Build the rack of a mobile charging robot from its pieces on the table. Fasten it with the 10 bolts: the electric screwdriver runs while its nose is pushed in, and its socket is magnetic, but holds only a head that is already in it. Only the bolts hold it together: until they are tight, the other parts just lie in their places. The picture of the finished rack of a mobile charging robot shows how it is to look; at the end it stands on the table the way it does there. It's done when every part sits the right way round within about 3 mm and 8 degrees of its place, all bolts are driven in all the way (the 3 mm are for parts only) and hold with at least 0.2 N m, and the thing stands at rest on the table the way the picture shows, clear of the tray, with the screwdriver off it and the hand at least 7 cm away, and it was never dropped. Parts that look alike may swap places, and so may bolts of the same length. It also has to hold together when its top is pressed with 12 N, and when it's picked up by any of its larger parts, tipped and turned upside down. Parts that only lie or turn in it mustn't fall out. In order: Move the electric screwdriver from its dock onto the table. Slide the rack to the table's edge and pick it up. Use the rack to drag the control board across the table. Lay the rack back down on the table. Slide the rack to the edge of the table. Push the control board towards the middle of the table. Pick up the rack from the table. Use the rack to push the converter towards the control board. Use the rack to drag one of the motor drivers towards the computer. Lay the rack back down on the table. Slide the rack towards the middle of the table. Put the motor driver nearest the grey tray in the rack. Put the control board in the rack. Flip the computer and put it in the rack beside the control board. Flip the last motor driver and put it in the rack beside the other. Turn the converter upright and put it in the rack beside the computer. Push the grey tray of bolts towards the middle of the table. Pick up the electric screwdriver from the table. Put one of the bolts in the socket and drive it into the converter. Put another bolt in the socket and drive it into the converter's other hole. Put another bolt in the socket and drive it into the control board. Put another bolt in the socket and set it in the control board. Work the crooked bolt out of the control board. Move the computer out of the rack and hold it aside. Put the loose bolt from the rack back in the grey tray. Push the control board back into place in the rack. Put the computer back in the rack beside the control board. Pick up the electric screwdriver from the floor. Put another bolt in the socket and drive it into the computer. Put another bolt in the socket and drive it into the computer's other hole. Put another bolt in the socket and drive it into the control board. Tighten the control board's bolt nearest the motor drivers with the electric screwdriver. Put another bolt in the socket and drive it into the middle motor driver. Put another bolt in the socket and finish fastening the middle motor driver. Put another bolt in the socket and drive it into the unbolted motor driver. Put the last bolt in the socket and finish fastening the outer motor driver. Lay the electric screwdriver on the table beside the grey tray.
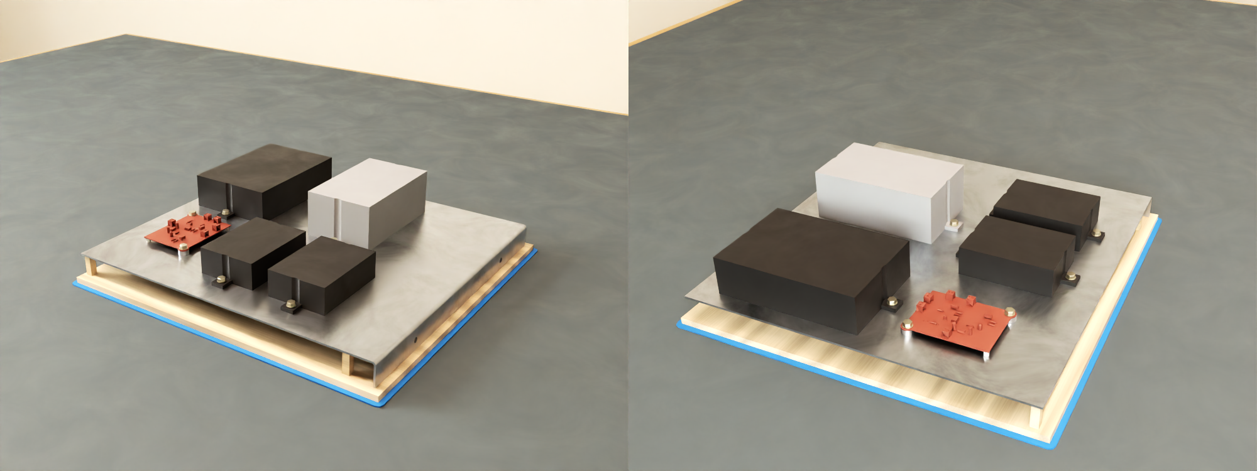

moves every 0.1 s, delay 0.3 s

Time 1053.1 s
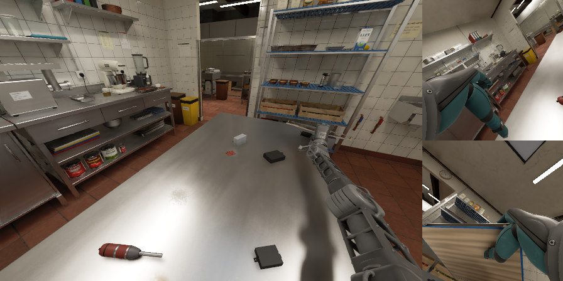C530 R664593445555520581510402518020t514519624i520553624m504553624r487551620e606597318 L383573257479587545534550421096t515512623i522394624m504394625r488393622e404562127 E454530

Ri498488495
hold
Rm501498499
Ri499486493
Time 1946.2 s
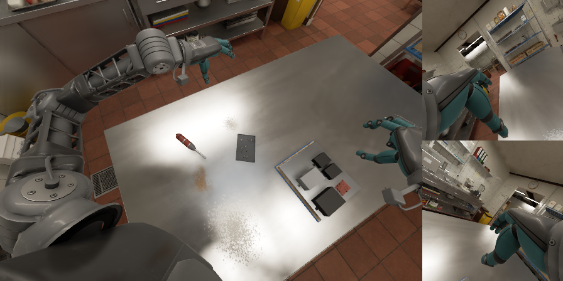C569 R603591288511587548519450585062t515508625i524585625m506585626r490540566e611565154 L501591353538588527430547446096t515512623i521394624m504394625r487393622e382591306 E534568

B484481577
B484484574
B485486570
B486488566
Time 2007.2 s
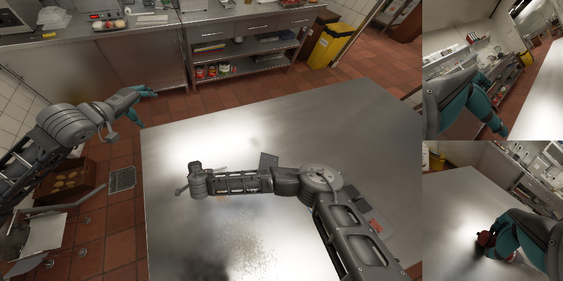C559 R479674304500600500476500597030t515523624i523568625m506568625r490541559e573602273 L443593338519588542466547418096t515512623i521394624m504394625r487393622e364593238 E503559

Rr500501499
R501496500r500501499
R503486501
R506477501e509487504
R508471502m500494498
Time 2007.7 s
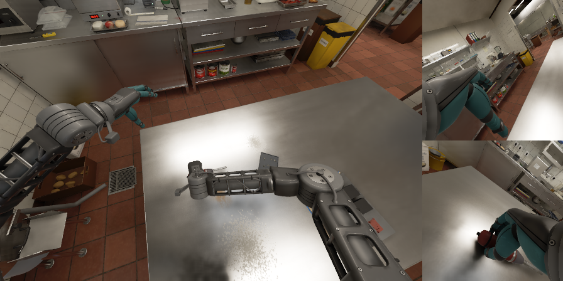C559 R479674304500600500476500597030t515523624i523568625m506568625r490543556e573602273 L443593338519588542466547418096t515512623i521394624m504394625r487393622e364593238 E503559

R509469503t501512497
R511469504
R513471504e515483502
R515472504
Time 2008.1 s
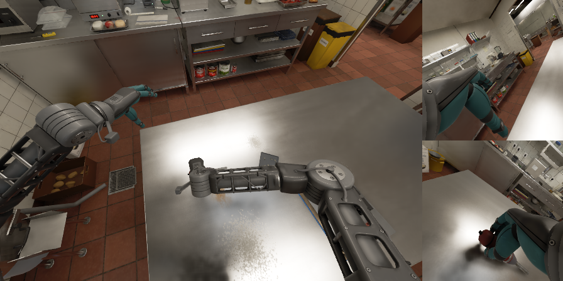C559 R481662305500600500476500597030t515523624i523567625m506569626r490543556e576595275 L442591338519588543467547418096t515512623i521394624m504394625r487393622e364590237 E503559

R517474504
R520477505500500499500
R522480506501500497500e517483498
R523483506502500492500m499493497
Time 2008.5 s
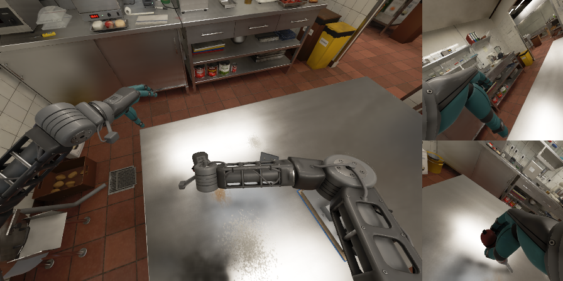C559 R486650306500600500475500597030t515523624i523567625m507569626r490543556e582589276 L442590338519588543467547418096t515512623i521394624m504394625r487393622e364590237 E503559

R525484507503500488500
R526486507503500487500
R527488507502500488500m500494498
R527488506502500488500i500494499
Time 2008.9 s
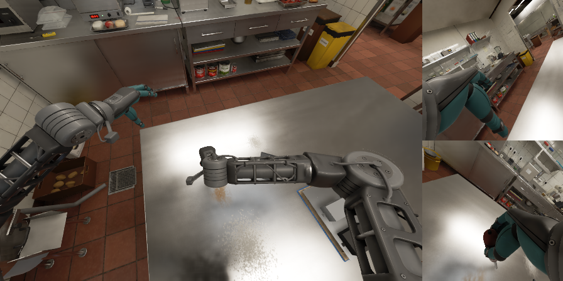C559 R495642309506600502475499597029t516523624i523567625m506568625r490543556e589583275 L442590338519588543467547418096t515512623i521394624m504394625r487393622e364590237 E503559

R527488506503500488500i500495499
R526488506503500488500t499511498e505483499
R524487506503500490500m500493497
R520488506501500495500
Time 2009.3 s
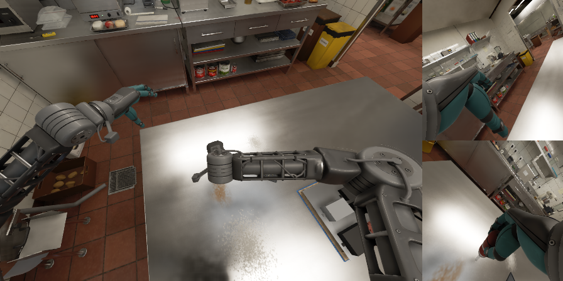C559 R506636312523597506475500597028t516524624i524566625m506568625r490543555e592576275 L442590338519588543467547418096t515512623i521394624m504394625r487393622e364590237 E503559

R516491505499500503500
R511492503497500511500t499512497
R508495502496501516500
R506497502495500518500
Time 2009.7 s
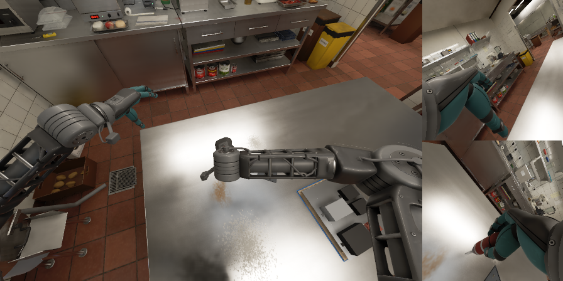C559 R517635313533594508476500597028t516524624i524566625m506568625r490543556e596575272 L443594337519588542466547418096t515512623i521394624m504394625r487393622e364593237 E503559

R504498502496500517500
R503497501497500514500
R501498501498500509500
hold
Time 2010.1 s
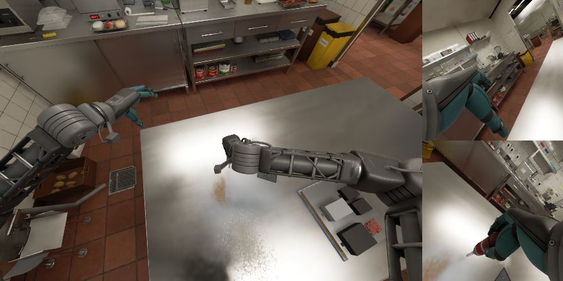C559 R519634314511599502476500597028t516524624i524566625m506568625r490543556e607576265 L443594337519588542466547418096t515512623i521394624m504394625r487393622e364593237 E503559

R500499501500500501500
hold
hold
hold
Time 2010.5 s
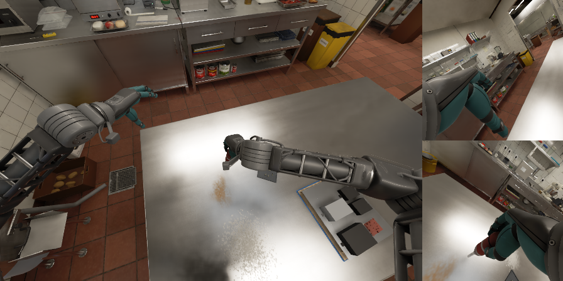C559 R519634314500600500476500597028t515524624i524566625m506568625r490543555e612578261 L443594338519588542466547418096t515512623i521394624m504394625r487393622e364593237 E503559

R500499500
hold
R500501500
R500503500e500498501
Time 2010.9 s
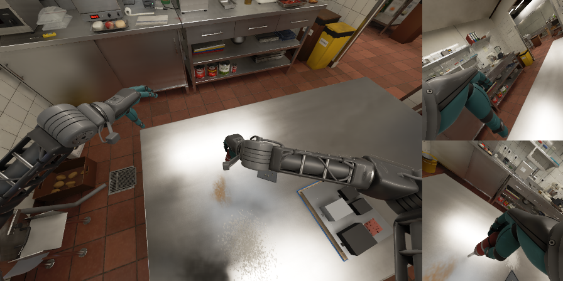C559 R519634314500600500476500597028t515524624i524566625m506568625r490543556e612578261 L443594337519588542466547418096t515512623i521394624m504394625r487393622e364593237 E503559

R500505500
R500504500
R500504500
R500505500
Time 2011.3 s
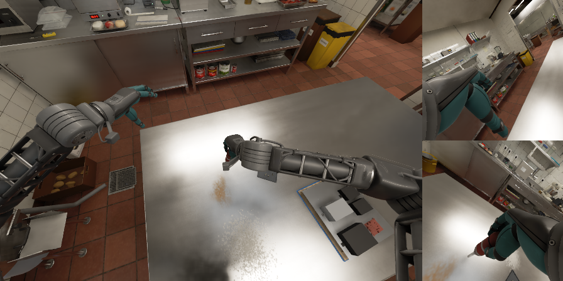C559 R519634314500600500476500597028t515524624i524566625m506568625r490543555e612578261 L443594337519588542466547418096t515512623i521394624m504394625r487393622e364593238 E503559

R500505500
R500504500
R500499500
hold
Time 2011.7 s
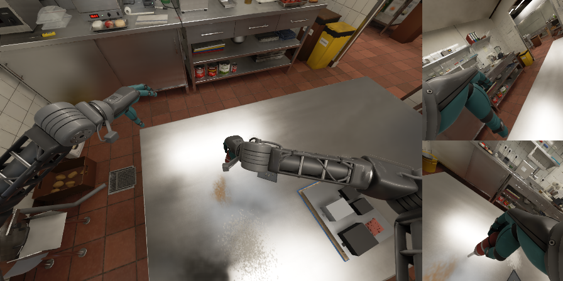C559 R519633315500600500475500597028t515524624i524566625m506568625r490543556e612575263 L442590338519588543467547418096t515512623i521394624m504394625r487393622e364590238 E503559

hold
hold
hold
hold
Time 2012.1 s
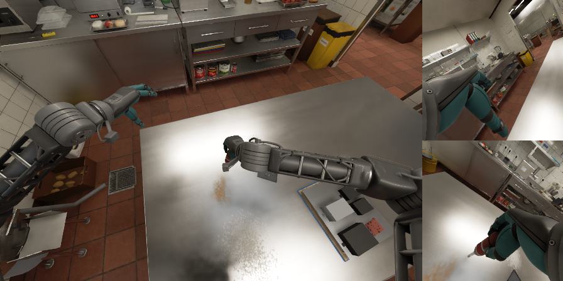C559 R518633315500600500475500597028t515524624i524566625m506568625r490543555e612575263 L442590338519588543467547418096t515512623i521394624m504394625r487393622e364590238 E503559

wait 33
Rm500492497
hold
hold
hold
hold
hold
hold
hold
hold
hold
hold
hold
hold
hold
Rt501511497
hold
hold
Ri499496500
Rt500512498
hold
hold
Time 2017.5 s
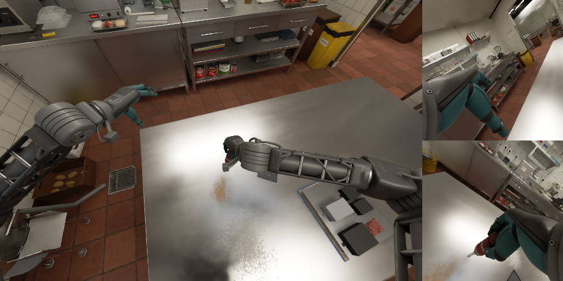C559 R518633315500600500475500597028t516524624i524565625m506568625r490543556e612575263 L442590338519588543467547418096t515512623i521394624m504394625r487393622e364590238 E503559

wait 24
Rm500493498
hold
Rt499512497
hold
hold
hold
Rt500511497
hold
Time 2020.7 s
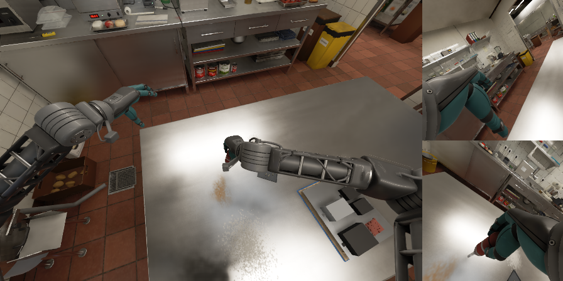C559 R518633315500600500475500597028t515524624i524566626m507569625r490543556e612575263 L442590338519588543467547418096t515512623i521394624m504394625r487393622e364590238 E503559

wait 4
Rt501512497
hold
hold
Ri499496498
hold
Rt501511498
Ri499496499
hold
hold
R500499500
hold
R500500500t500509498i499497499m500494498
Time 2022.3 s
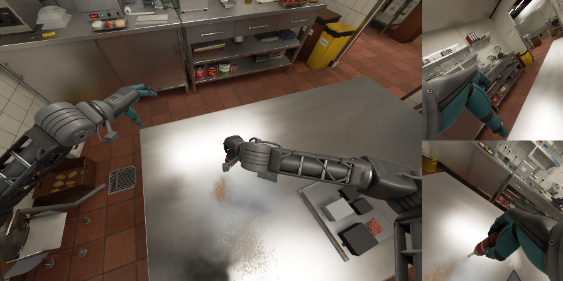C559 R519633315500600500475500597028t515524624i524566625m507568625r490543556e612575263 L442590338519588543467547418096t515512623i521394624m504394625r487393622e364590238 E503559

Rt500503500i500499500m500498500
Rt500499500i500501500m500501500
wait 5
Rt500501500
Rm500499500
hold
R501501500499500501500t500502500
R502501501497500503500
R502501501496500503500t500502499
R502501500496500503500t500501499i500501500m500500499
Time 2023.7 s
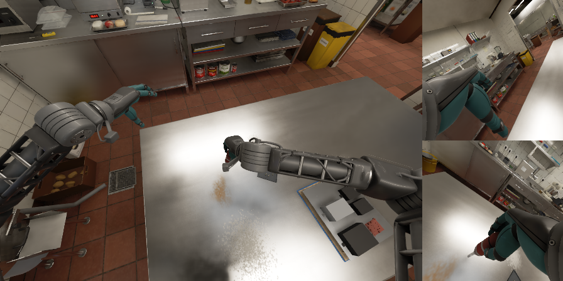C559 R518633315500600500475500597031t515522624i524567625m507570625r490543556e612575263 L442590338519588543467547418096t515512623i521394624m504394625r487393622e364590238 E503559

R501504499497500502500
R501507500498500501500t500499500i500501500m500501500
R500509500i500501500m500501500
R500510500
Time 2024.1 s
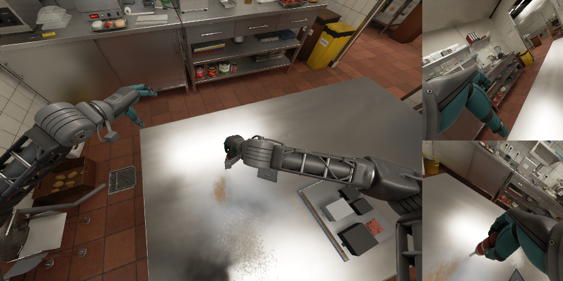C559 R519634315496600496475503597031t515523624i524567625m507570625r490543556e613576262 L442590338519588543467547418096t515512623i521394624m504394625r487393622e364590237 E503559

R499512500
R499514500i500501500m500501500r500500501
R499514499i500502500r500499502
R499514499
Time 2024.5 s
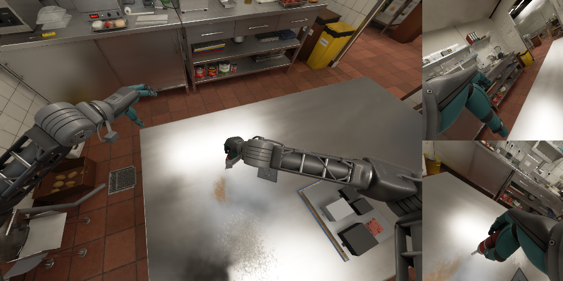C559 R519637315496600494475505597033t515522624i524569625m507571625r490543555e613577261 L442590338519588543467547418096t515512623i521394624m504394625r487393622e364590237 E503559

R500510500r500498504
R500505500r500499503
hold
R500500500
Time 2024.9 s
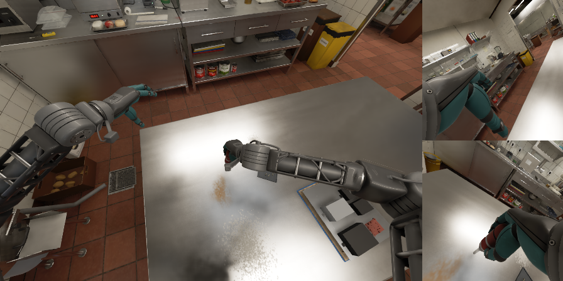C559 R519643314496600494475505597034t515522624i524570625m507572625r490542557e613580261 L442590338519588543467547418096t515512623i521394624m504394625r487393622e364590237 E503559

Rr500500501
hold
Rr500500502
Rr500499502
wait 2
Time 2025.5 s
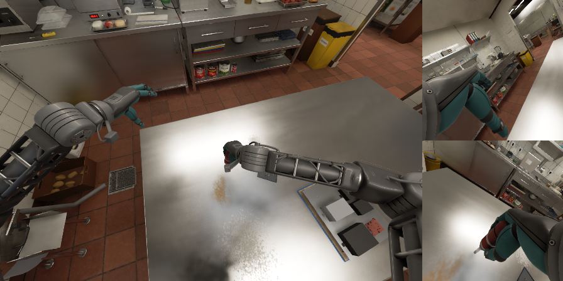C559 R519644314496600494475505597035t515522624i524571625m507572625r490541561e612581261 L442590338519588543467547418096t515512623i521394624m504394625r487393622e364590238 E503559

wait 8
R500501500
hold
R500502500
R499502500
R499502500
R500502500
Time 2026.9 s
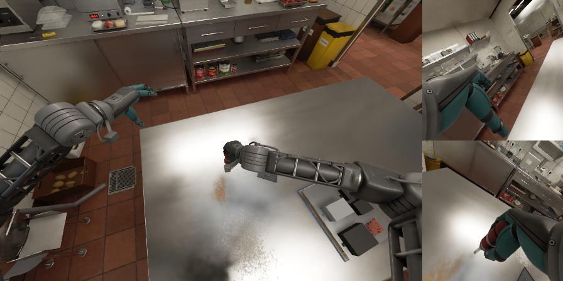C559 R519644314496600494475505597035t515522624i524571625m507572625r490540563e612581261 L442590338519588543467547418096t515512623i521394624m504394625r487393622e364590238 E503559

R501503499
R500500500
Rt500501501
hold
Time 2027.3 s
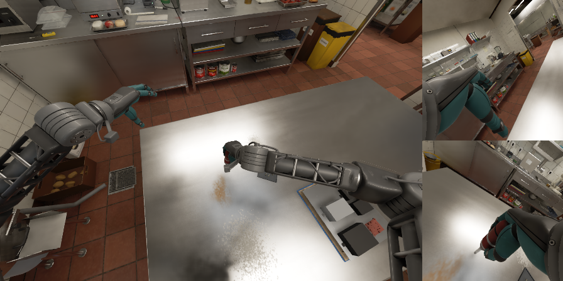C559 R519644315496600494475505597035t515522624i524571625m507572625r490540563e612581261 L442590338519588543467547418096t515512623i521394624m504394625r487393622e364590237 E503559

hold
hold
hold
hold
hold
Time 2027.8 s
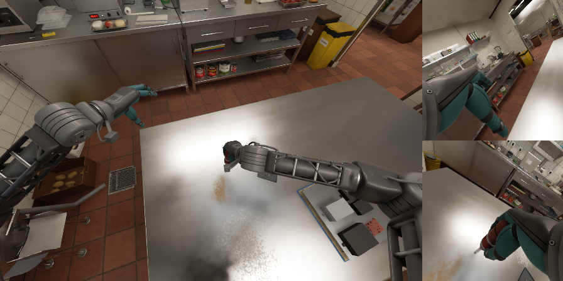C559 R519644315496600494475505597034t515522625i524571625m507572625r490540563e612581262 L442590338519588543467547418096t515512623i521394624m504394625r487393622e364590237 E503559

Rt500502499r500500503
R500501499i500496500m500496500
R500501498r500500503
R500502498t499500500i500499500m500496500
Ri500501500m500496500
Rt501509499i499495499m499497499
Rt503526493i498486497m499489496r500500497
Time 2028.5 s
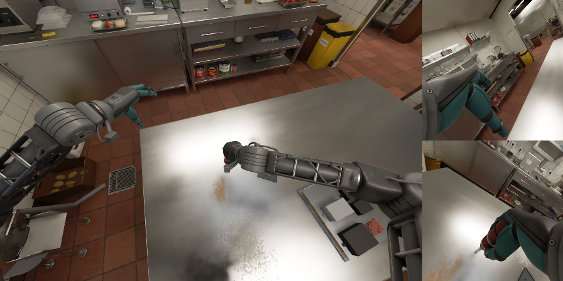C559 R519644314496600494475505597032t515523624i524569626m507569625r490540566e612581261 L442590338519588543467547418096t515512623i521394624m504394625r487393622e364590237 E503559

Rt505540483i497478493m499482492
Rt506542481i497476492m499480491r500500497
Rt506543480i497475491m499479490r500500497
Rt506542480
Rr500500497
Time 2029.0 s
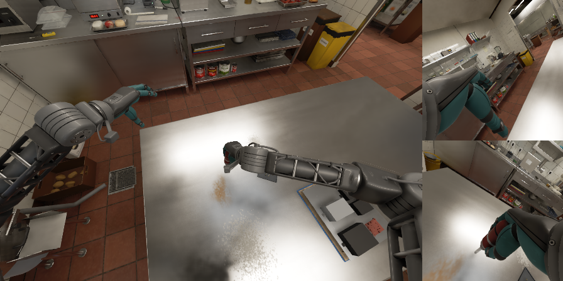C559 R519645314496600494475505597027t514526624i523568625m506567625r490540564e612581261 L442590338519588543467547418096t515512623i521394624m504394625r487393622e364590237 E503559

Rr500501497
hold
R501499500r500501497
R501491500
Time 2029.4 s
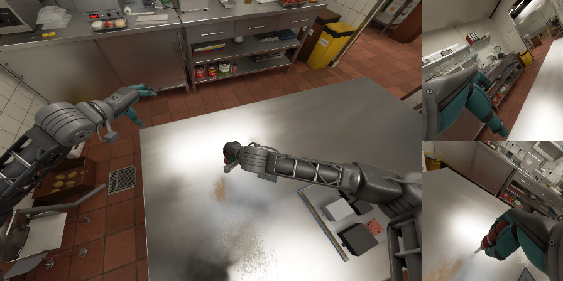C559 R518645314495600494475505597026t514526624i523568625m505566625r490540561e612581261 L442590338519588543467547418096t515512623i521394624m504394625r487393622e364590237 E503559

R500481500r500501498
R499472501m501480491
R500469501r500501499
R500472501
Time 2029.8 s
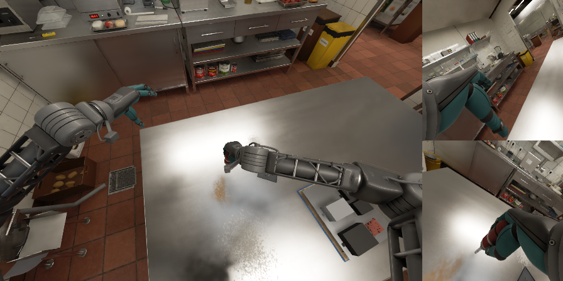C559 R519644314496600494475505597026t514526624i523568625m504566625r490542557e613581261 L442590338519588543466547418096t515512623i521394624m504394625r487393622e364590237 E503559

R501478500
R500487500m499479490
hold
hold
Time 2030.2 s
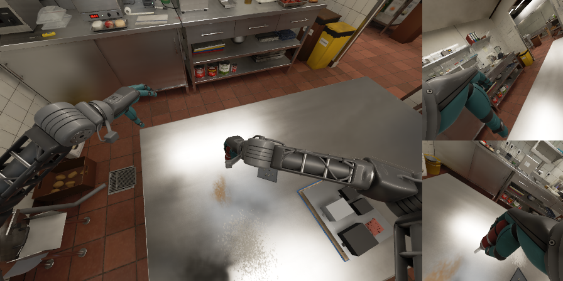C559 R519633314496600494475505597026t514526624i524568625m506567625r490543556e613577261 L442590338519588543467547418096t515512623i521394624m504394625r487393622e364590238 E503559

hold
hold
hold
hold
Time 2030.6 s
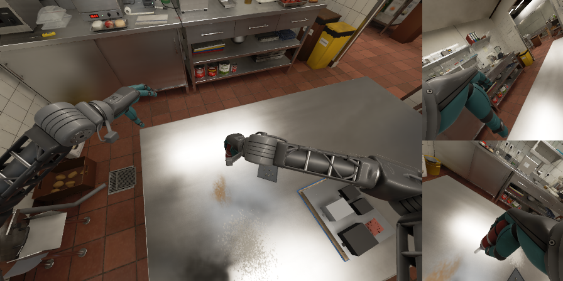C559 R519630314496600494475505597026t514526624i523568625m505566625r490543556e613576261 L442590338519588543467547418096t515512623i521394624m504394625r487393622e364590238 E503559

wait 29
Rt505542480
hold
hold
Rt506542480i497475491
hold
hold
hold
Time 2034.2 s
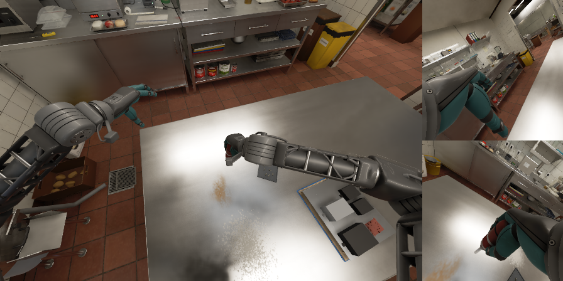C559 R519630314496600494475505597026t513526624i523568625m505566625r490543556e613576262 L442590338519588543467547418096t515512623i521394624m504394625r487393622e364590238 E503559

hold
hold
hold
Rt507542480
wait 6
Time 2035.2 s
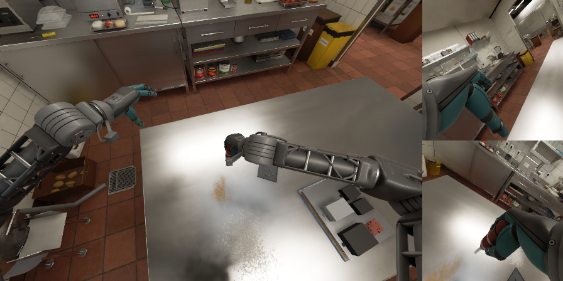C559 R519630314496600494475505597026t514526624i524568625m505566625r490543556e613576262 L442590338519588543467547418096t515512623i521394624m504394625r487393622e364590238 E503559

hold
hold
hold
hold
hold
hold
Ri497474490
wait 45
Rt507542479
hold
hold
hold
Rt507542480
hold
hold
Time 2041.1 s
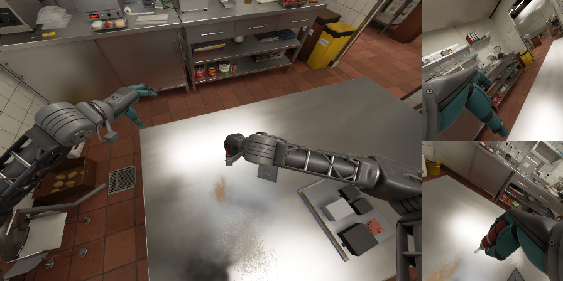C559 R519630314496600494475505597026t514526624i524568625m505566625r490543556e613576262 L442590338519588543467547418096t515512623i521394624m504394625r487393622e364590238 E503559

hold
hold
Rt505542479
hold
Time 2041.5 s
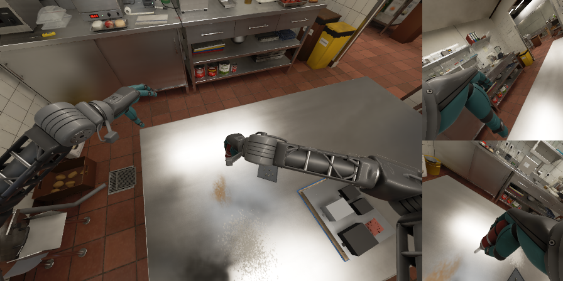C559 R519630314496600494475505597026t515526624i524568625m505566625r490543556e613576262 L442590338519588543467547418096t515512623i521394624m504394625r487393622e364590238 E503559

hold
hold
hold
Rt506542480
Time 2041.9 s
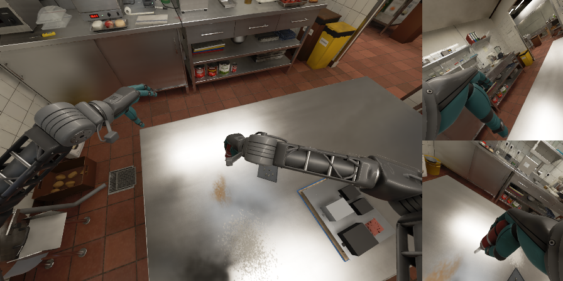C559 R519630314496600494475505597026t515526624i524568625m505566625r490543556e613576262 L442590338519588543467547418096t515512623i521394624m504394625r487393622e364590238 E503559

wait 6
Rt505542480
hold
hold
hold
hold
hold
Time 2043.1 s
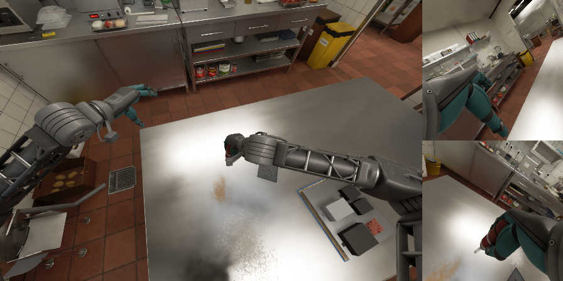C559 R519630314496600494475505597026t514526624i524568625m505566625r490543556e613576262 L442590338519588543467547418096t515512623i521394624m504394625r487393622e364590238 E503559

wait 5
Ri497473490
hold
hold
Ri494473489
Rt508542480
Rt509542480
